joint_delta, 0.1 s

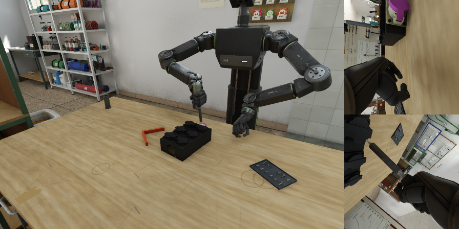R joints 71 35 -98 105 -15 -36 6, 603 -11 224, 98 -4 -20, 1 99 -12, 0, tips 31 55 85, 16 28 63, 5 26 63, -7 22 60, -17 22 59. L joints 57 48 -109 118 -11 -70 55, 449 180 36, 41 46 -78, -78 63 -3, 6, tips 14 -26 90, 15 -53 92, 5 -36 62, -8 -34 55, -18 -33 50. Torso joints 750. Base. Camera 1338 426 577, -72 -55 -42, -59 81 -5

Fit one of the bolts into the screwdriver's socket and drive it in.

R486527525440458520511500t497505497i501509482m499512483r498514482l499510479 L487501580458617447587501t500500500i500500500m500500500r500500499l500500500 B500500500
